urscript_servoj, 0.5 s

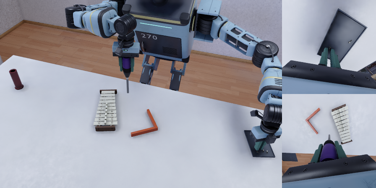R joints 133 18 -84 92 -79 98 -119, 494 -34 268, 4 1 -100, 26 -96 0, 37. L joints 111 64 -97 58 95 -75 25, 536 597 27, 0 0 -100, -52 86 0, 10. Torso joints 368. Base. Camera 1372 341 965, -70 -25 -67, -33 94 0
servoj([2.3256, 0.3054, -1.4598, 1.6136, -1.3756, 1.7148, -2.0752]) # right
rq_move(168) # right
servoj([1.9456, 1.1112, -1.6984, 1.0168, 1.6517, -1.3172, 0.4405]) # left
rq_move(232) # left
set_torso([0.368])
set_base([0.000, 0.000, 0.0000])

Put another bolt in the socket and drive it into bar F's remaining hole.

servoj([2.3266, 0.3064, -1.4584, 1.6152, -1.3734, 1.7166, -2.0742]) # right
rq_move(252) # right
servoj([1.9361, 1.1315, -1.6993, 1.0610, 1.6442, -1.3029, 0.4653]) # left
